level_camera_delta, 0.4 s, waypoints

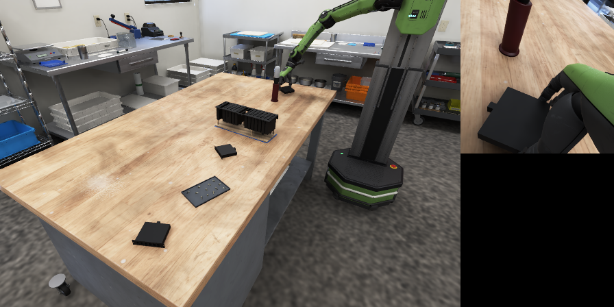R 378 573 1745, 11 98 -16, -90 3 -43, 49, tips 15 3 125, 15 90 125, 6 45 63, -10 43 56. Base. Camera 606, 0 54 84, 100 0 0

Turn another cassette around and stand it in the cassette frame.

R384450519533495536485t502530497i502469497m500500501r500500500 B500500500
